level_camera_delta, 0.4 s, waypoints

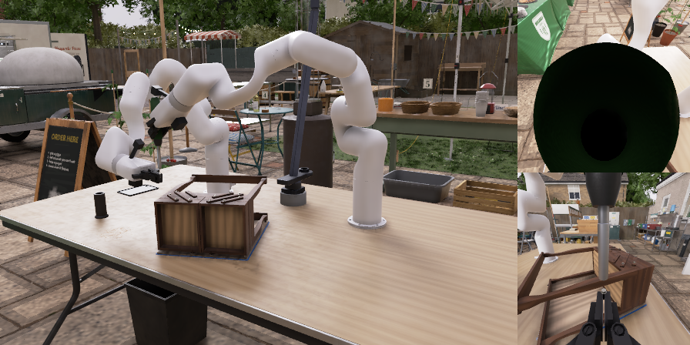R -345 366 1496, 79 12 -60, -60 0 -80, 2. L -319 212 1476, -58 63 52, 67 0 74, 29. Camera 544, -1 23 97, 100 3 0

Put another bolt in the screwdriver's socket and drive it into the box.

R500500500500500500498 L499513501500498500471
